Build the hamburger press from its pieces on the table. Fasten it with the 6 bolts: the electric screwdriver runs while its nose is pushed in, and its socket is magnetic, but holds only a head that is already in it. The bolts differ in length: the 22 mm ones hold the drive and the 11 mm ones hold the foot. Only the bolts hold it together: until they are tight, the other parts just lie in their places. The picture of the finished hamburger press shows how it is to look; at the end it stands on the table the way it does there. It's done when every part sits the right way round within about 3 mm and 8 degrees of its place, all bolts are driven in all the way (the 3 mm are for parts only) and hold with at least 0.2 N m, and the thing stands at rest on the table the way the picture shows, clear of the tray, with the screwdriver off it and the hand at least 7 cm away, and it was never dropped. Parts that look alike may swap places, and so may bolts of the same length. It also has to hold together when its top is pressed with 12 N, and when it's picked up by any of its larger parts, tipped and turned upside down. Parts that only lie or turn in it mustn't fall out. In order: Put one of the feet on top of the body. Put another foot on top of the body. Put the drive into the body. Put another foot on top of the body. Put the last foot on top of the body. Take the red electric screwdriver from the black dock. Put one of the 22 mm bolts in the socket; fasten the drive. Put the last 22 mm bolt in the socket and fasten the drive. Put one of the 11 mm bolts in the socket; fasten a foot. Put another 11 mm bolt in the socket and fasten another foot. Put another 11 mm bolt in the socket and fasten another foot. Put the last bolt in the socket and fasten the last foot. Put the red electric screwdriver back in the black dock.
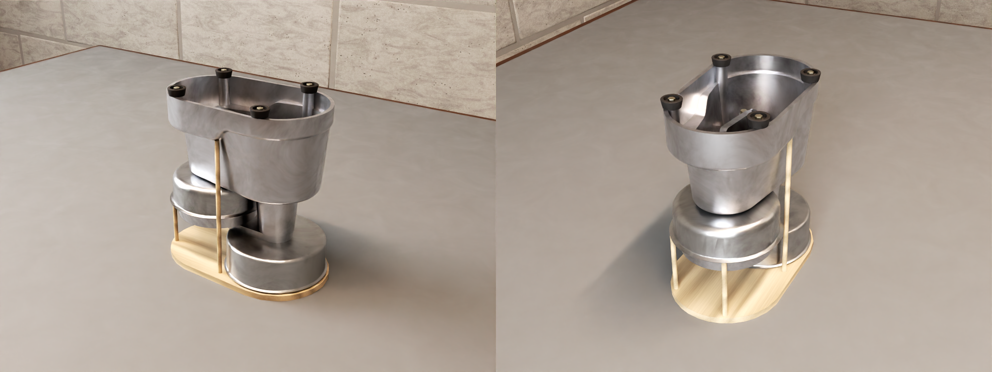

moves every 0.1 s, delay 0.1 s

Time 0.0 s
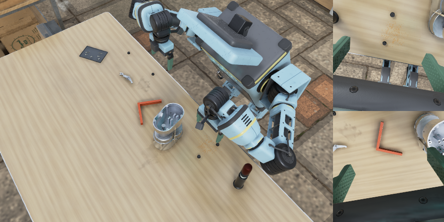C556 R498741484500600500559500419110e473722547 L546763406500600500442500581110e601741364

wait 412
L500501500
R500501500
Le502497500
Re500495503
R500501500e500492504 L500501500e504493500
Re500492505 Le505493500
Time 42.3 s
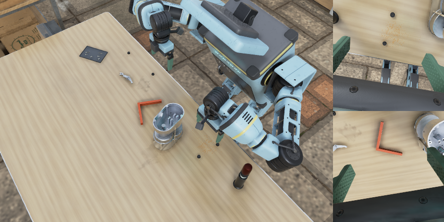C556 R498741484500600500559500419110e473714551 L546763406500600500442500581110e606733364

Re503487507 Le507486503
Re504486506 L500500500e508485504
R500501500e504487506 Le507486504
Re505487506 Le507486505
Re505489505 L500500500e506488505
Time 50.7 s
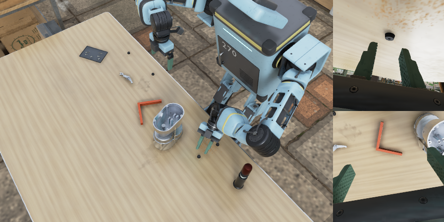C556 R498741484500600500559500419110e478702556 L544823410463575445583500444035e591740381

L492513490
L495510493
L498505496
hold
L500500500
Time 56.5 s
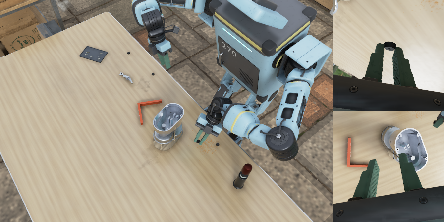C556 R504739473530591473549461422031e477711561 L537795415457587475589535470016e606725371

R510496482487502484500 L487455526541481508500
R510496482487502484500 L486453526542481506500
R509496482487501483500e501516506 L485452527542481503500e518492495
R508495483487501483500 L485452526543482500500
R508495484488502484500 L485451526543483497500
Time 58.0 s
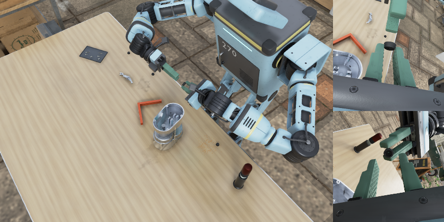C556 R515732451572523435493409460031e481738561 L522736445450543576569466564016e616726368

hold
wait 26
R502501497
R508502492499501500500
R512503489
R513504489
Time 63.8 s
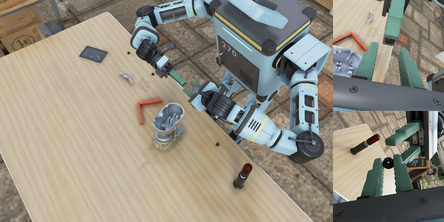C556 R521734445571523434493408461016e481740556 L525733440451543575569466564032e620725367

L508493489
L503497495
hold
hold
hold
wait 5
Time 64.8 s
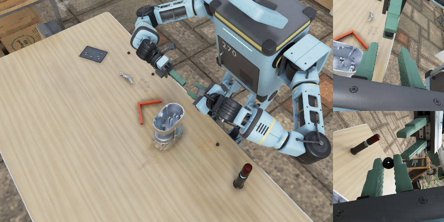C556 R521734445571523434493408460016e481740556 L528730436451543575569466564032e625725366

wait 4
B500504500
B500510500
B500516500
B500521500
B500526500
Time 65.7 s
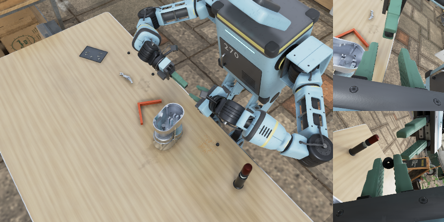C556 R525734440571523434493408461016e484740551 L532730431451543575569466564032e629725361

B500530500
B500533500
B500534500
B500534500
B500533500
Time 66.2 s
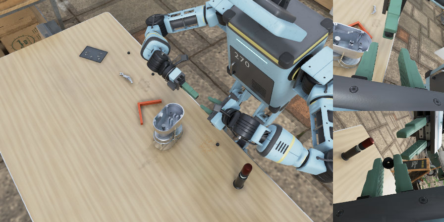C556 R534734427571523434493408460016e493740540 L541730417451543575569466564032e637725350

B500531500
B500528500
B500525500
B501520500
B501513500
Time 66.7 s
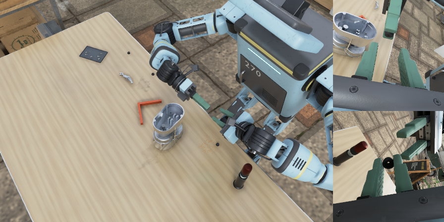C556 R544734414571523434493408460016e502740526 L551730404451543575569466564032e647725336

B500507500
hold
hold
hold
hold
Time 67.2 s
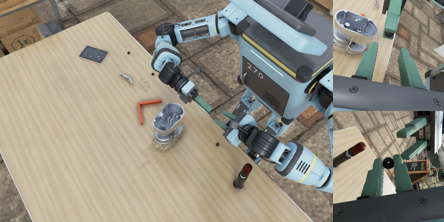C556 R545734412571523434493408461016e504740523 L552730403451543575569466564032e649725333

hold
hold
hold
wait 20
L500500500500500500505
R497504503501500503500 L501504501497502503500
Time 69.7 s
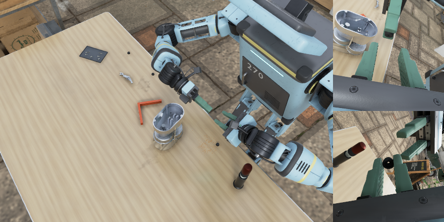C556 R545734412571523434493408460016e505740523 L552730402451543575569466564032e649725333

R492509507503499508500 L502511502493504508500
R484518515507498515500 L505522505486509515497
R475528523510496523500 L507533507478514523500
R470535529513495528500 L509540509472518529500e508514502
R467537532514493530500 L511545509469521531500
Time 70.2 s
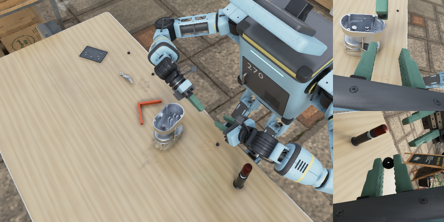C556 R535746421562555443524418448016e503731528 L555744405450549571585513551034e651731334

R466536533515492530500 L511546509468522531500
R465536534517491530500e497479504 L511547510468523530500e507514503
R465534534517490529500 L511546510468524529500
R464533535518489528500 L511546510467526529500
R467531533518489526500 L511546510467526527500
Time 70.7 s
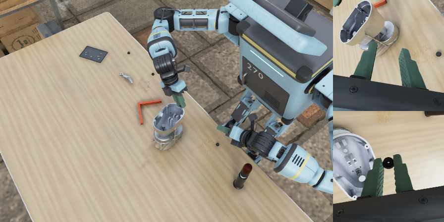C556 R516765441527593475569463438016e502722531 L561770411448560561566574485034e655739336

R470527529517490523500 L510546509467527526500
R476521522514492517500 L510546508467528525500
R483515515510494512500 L510546509467529524500e497511505
R491509509506497507500 L510546509467529523500
R496504504502498503500 L511546509466530522500
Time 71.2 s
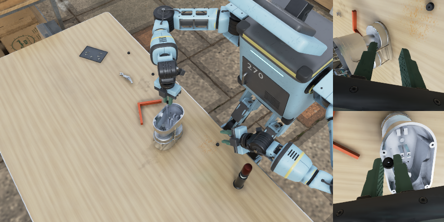C556 R504775452501600499582499443016e502721529 L567795416446568550503560420034e654747339

R499502501501499501500 L511544508468529520500
L510540508470528518500
L509533507474524515500
L506525505480518511500
L504517503487512506500
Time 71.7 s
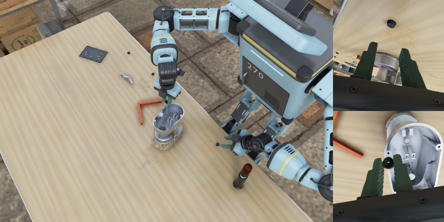C556 R504776452500600500583500444016e501721529 L572816420445574539449507414034e651754343

L502509502494506503500
L500504500498502501500
L501501500499501500500
hold
L500500500
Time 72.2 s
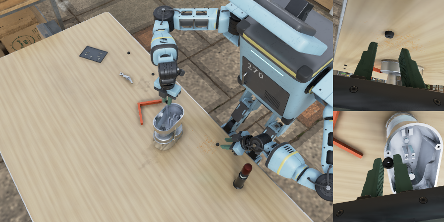C556 R504776452500600500583500444016e501721529 L573818420445574538443500418034e650755343

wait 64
R500501500
R500507500
R500512500500500499500
R501514501
R500513501499500500500
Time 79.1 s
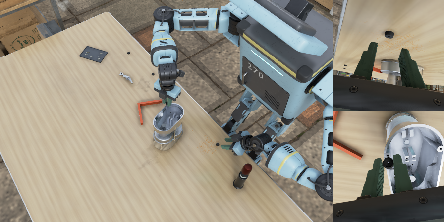C556 R504779452501600500583500444016e502722529 L573818420445574538444500417034e650755343

R500510500
R500506500
hold
hold
hold
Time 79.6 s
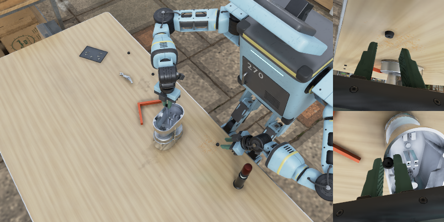C556 R504783452501600500583499444016e502724530 L573818420445574538444500417034e650754343

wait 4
R500500500500500500514
R500500500500500500512
hold
hold
R500497500
R500490500
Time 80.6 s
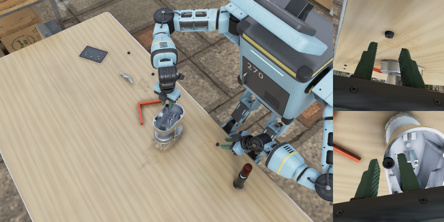C556 R504783452501600500583499444028e502724530 L573818420445574538444500417034e650754343

R500482500
R500479500
R500481500
R500488500
R499495500
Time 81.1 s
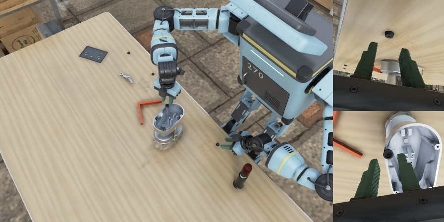C556 R504774452501600499583499444028e502720530 L573818420445574538444500417034e650754343

hold
hold
hold
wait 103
L496506503
L491512506
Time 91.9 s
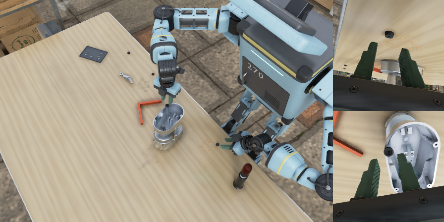C556 R504773452501600500583499444028e502720530 L572819421445574538444500417034e649755344

R500500500 L488516509
L487517509
L489514507
L492510505
L496506503
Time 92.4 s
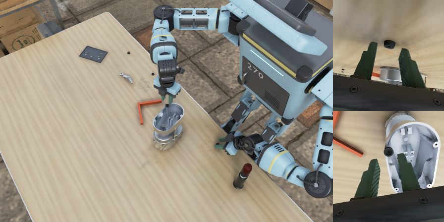C556 R504773452501600500583499444028e501720530 L566826425445574538444500417034e644760348

hold
hold
L500500500500500500466
L500500500
hold
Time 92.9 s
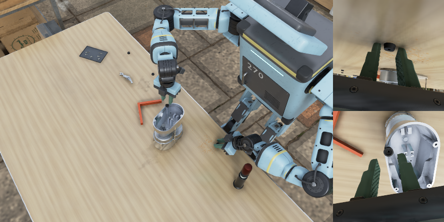C556 R504773452501600500583499444028e502720530 L566828425445574538444500417018e643761349

hold
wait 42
R500500500500501500504 L500499500
R502499498499506498500 L500494500
R505497495497513495500e500498502 L500487500
R508493490494525491500 L500476500501499500500
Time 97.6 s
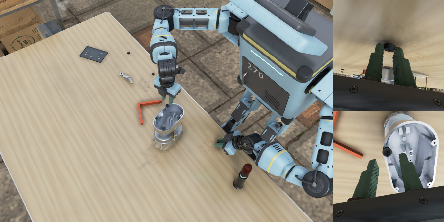C556 R505773451504600497577495436032e502720530 L566825425445574538444500417016e642760348

R511490487493536487500 L499464499502498499500
R513489485494540483500 L497458497507492496500
R514489485495541480500 L494457496515485491500
R513489484497541479500e501502507 L491462494522478487500
R513488484499540477500 L489467494526474484500
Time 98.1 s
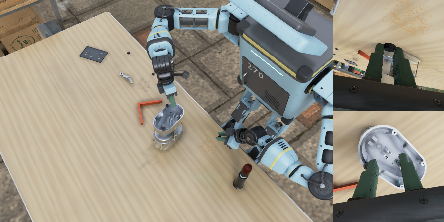C556 R512767443526594476508473404032e502722533 L563803423446573541465525410016e643752343

R513488485501539475500 L488470493527472482500
R513488486503537474500 L487469492528471481500
R513487485505536472500 L487469493528471480500
R513487484506535470500 L488469493527472480500
R513487485508533468500e501503503 L488468492527473479500
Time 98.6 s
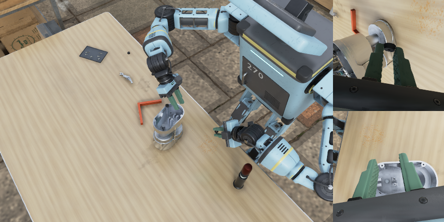C556 R519760434546577455434495425032e503725535 L557786420448569550529569434016e643750342

R513487486510530467500 L488468492527473478500
R513487485511528466500 L488469493527473478500
R513487485512527465500 L488470492527474477500
R512486486513524464500 L488469492527474476500
R511486486514522463500 L488468492526475475500
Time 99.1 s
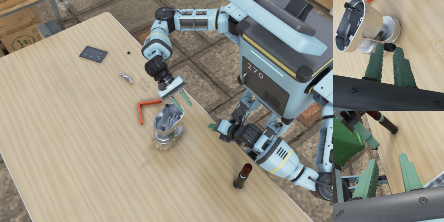C556 R526752426561552440424558472032e503728535 L550768415450564558579561499016e640747341

R511486486516519461500e500505497 L489469493526475475500
R512486486517517460500 L489469493526475474500
R511486486517514461500 L489470493525477474500
R511487487517511461500 L489470493524478474500
R509488489515508467500 L490475494521481477500
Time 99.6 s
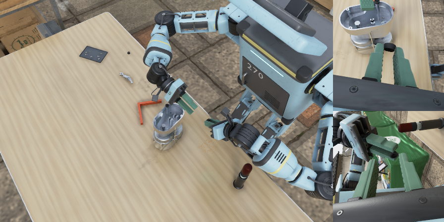C556 R532745419570522432483598514032e503732532 L544751411454559566584504555016e634743341

R507490492511505474500 L492479494517484481500
R505494496507503484500 L495485496512489487500
R503498498503501493500 L497491498507494492500
R501499500 L498496500503497496500
hold
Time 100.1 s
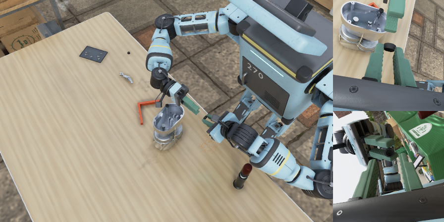C556 R534742416571511430511596525032e504734531 L541744410455557569570474567016e631740341

R500500500500500500500
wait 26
R501500499
R506501495500501500500
R511502490500502500500
R513502488500502500500
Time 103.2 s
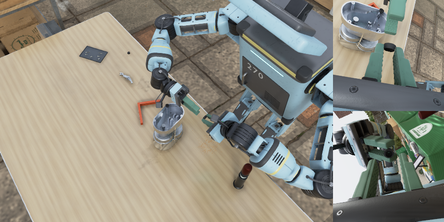C556 R535742415570511430511596525032e504734531 L541744410454557569570475567016e631740341

R513502488499502500500
R510501491
R506501494
R502500497
hold
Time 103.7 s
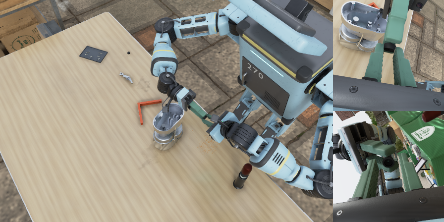C556 R541743410569510428512596524032e504735526 L541744410454557569570475567016e631740341

hold
R500500500500500500468
hold
hold
hold
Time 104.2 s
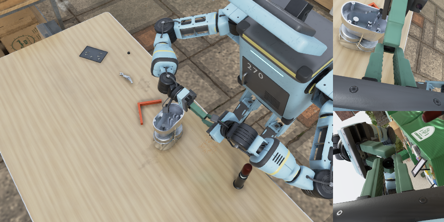C556 R541743409568510428512596524016e504735526 L541744410454557569570475567016e631740341

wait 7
L500500500500500500516
hold
hold
hold
hold
L502497496
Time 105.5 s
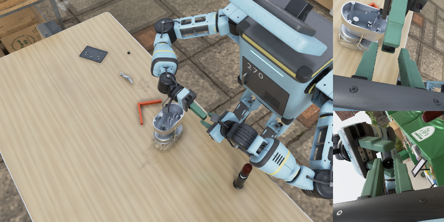C556 R541743409568510428512596524016e503735526 L541744410454557569570475567032e631740341

L506492491e508493495
L510487485
L513485482
L511487484
L507492490
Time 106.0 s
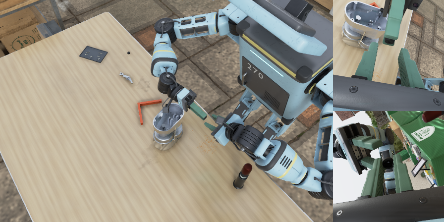C556 R541743409568510428512596524016e503735526 L546738403454557569570475567032e637736338

L503497496
hold
hold
hold
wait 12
R497503501502500503500
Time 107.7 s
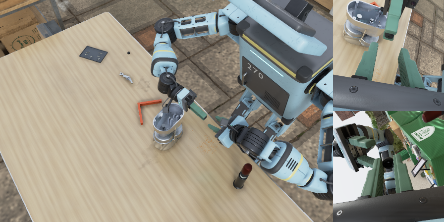C556 R541743409568510428512596524016e503735526 L547737401454557569570475567032e638736337

R491507503505500507500
R482514507509499513500
R470523511515498521500e494461500
R461528515519498527500
R457529517521497530500 L500500499
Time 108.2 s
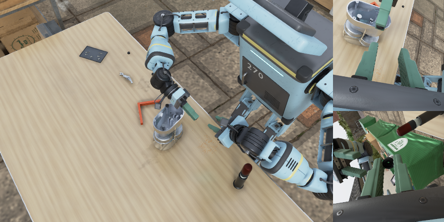C556 R528752414562545435482588544016e501720526 L547737401454557569570475567032e638735337

R457531518522496530500
R456529519523495529500
R455528520524494529500
R454527520524493529500
R457525519522494526500e504478471
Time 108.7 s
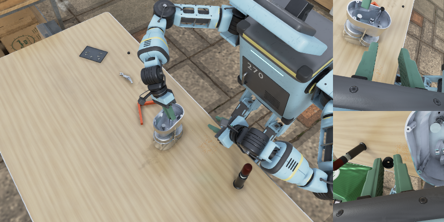C556 R506767424532589467443546568016e501706519 L547737401454557569570475567032e638736337

R462522517521494523500
R471516514517495518500
R481511509512496512500
R489506505507498507500
hold
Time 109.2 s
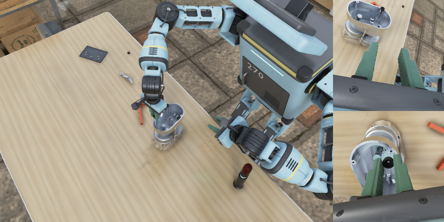C556 R490776432502600498429502570016e503699506 L547737401454557569570475567032e638736337

hold
R501501500500499500500
hold
R500501500500500500500
hold
hold
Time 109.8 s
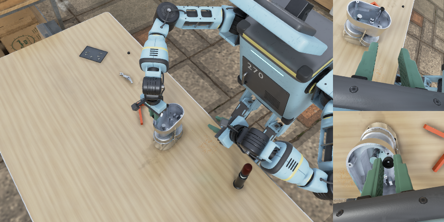C556 R489776433500600500428500570016e503699505 L547737401454557569570475567032e638736337

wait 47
R501502500
R501508500499500501500
R501513500
R500514500499500501500
R500512499
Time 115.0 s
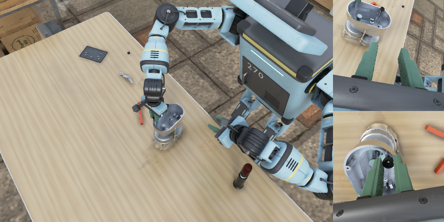C556 R489781433499600499428500570016e503701505 L547737401454557569570475567032e638736337

R500508500
R500504500
hold
hold
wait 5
R500500500500500500514
